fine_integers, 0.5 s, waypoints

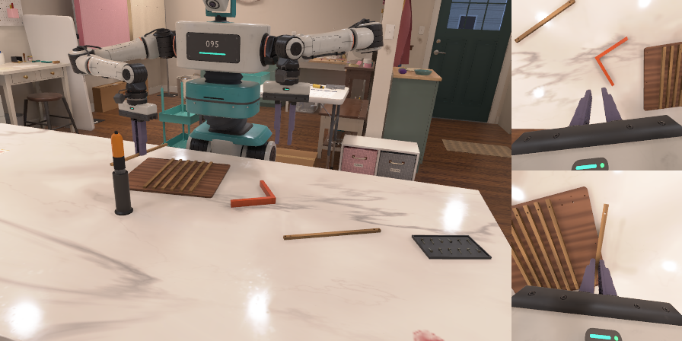R 383 -164 64, 0 0 -100, -21 -98 0, 9. L 391 330 169, 0 0 -100, 15 -99 0, 25. Base. Camera 1454 561 495, -89 -26 -37, -30 95 4
38271,-16380,6403,31212,-3334,-42,853,39136,33019,16905,-31299,-2393,11,2454,0,0,0

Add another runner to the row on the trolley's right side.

41385,-10541,3268,31317,2432,92,0,39149,33018,16945,-31310,-2394,11,2453,-1,0,0
